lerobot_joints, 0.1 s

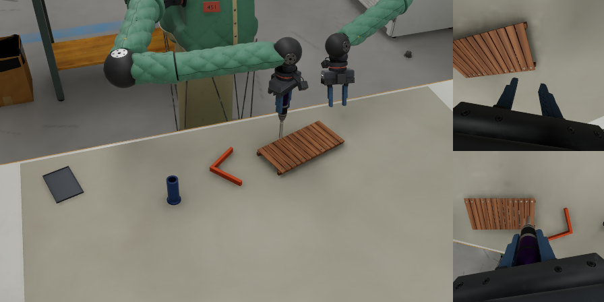R joints 91 26 -85 106 -89 95 50, 706 44 265, 1 1 -100, 50 -86 0, 29. L joints 91 73 -102 137 59 -69 62, 605 309 149, 42 -6 -91, 15 99 0, 40. Torso joints 632. Base. Camera 1988 -551 1357, -70 22 -68, 29 96 1
{"right_j1.pos": 90.8, "right_j2.pos": 25.7, "right_j3.pos": -84.6, "right_j4.pos": 106.0, "right_j5.pos": -88.6, "right_j6.pos": 94.7, "right_j7.pos": 50.1, "right_grip.pos": 27, "left_j1.pos": 90.8, "left_j2.pos": 72.9, "left_j3.pos": -102.1, "left_j4.pos": 136.9, "left_j5.pos": 59.2, "left_j6.pos": -68.9, "left_j7.pos": 61.8, "left_grip.pos": 36, "t1.pos": 632.2, "forward.pos": 0.0, "left.pos": 0.0, "turn_left.pos": 0.0}

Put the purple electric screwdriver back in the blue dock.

{"right_j1.pos": 90.5, "right_j2.pos": 31.1, "right_j3.pos": -84.3, "right_j4.pos": 107.6, "right_j5.pos": -88.5, "right_j6.pos": 95.0, "right_j7.pos": 46.4, "right_grip.pos": 18, "left_j1.pos": 92.0, "left_j2.pos": 76.2, "left_j3.pos": -102.4, "left_j4.pos": 136.8, "left_j5.pos": 60.9, "left_j6.pos": -68.0, "left_j7.pos": 58.1, "left_grip.pos": 36, "t1.pos": 635.0, "forward.pos": -0.1, "left.pos": 0.0, "turn_left.pos": 0.0}
